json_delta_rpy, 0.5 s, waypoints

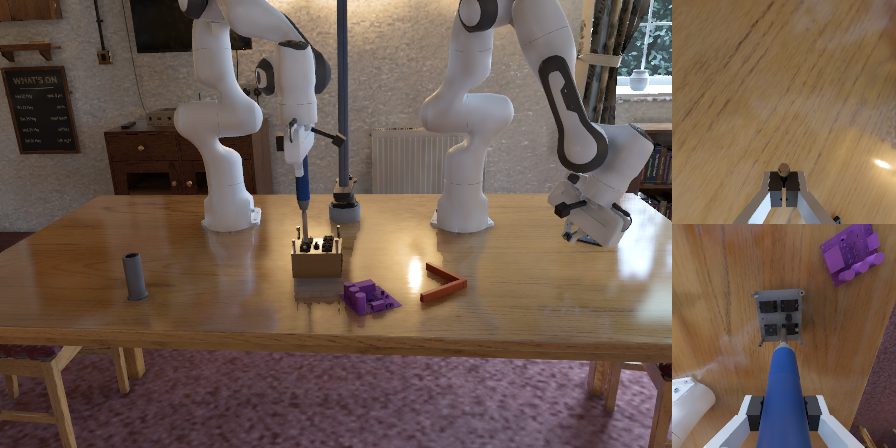R 407 -58 267, -1 0 -100, 100 0 -1, 32. L 360 586 81, -9 -42 -90, -80 -51 32, 3. Camera 1678 177 585, -93 -12 -34, -11 99 -4

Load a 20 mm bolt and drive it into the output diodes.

{"right": {"position": {"x": 0.0, "y": -1.0, "z": -4.9}, "rotation": {"roll": 0.1, "pitch": -0.1, "yaw": 0.0}, "grip": 0.00}, "left": {"position": {"x": 75.5, "y": -91.1, "z": 22.3}, "rotation": {"roll": -16.9, "pitch": -6.2, "yaw": -9.4}, "grip": 0.00}}
